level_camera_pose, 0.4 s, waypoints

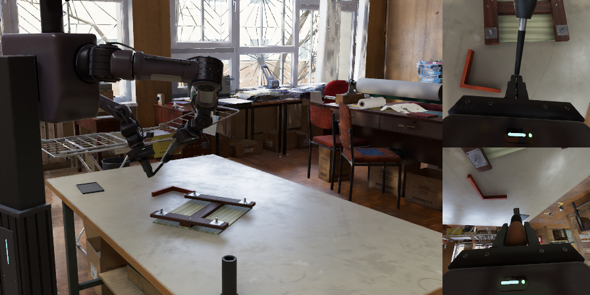R -187 417 1883, -58 71 40, -57 0 -82, 34. L -298 534 1960, 42 86 -29, -57 0 -82, 2. Base. Camera 651, 0 21 98, 100 0 0
R453604721442571540443500418034 L426634740542586471443500418002 B500500500

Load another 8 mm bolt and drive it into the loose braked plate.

R453604721442571541445503416001 L426634739542586471444500417000
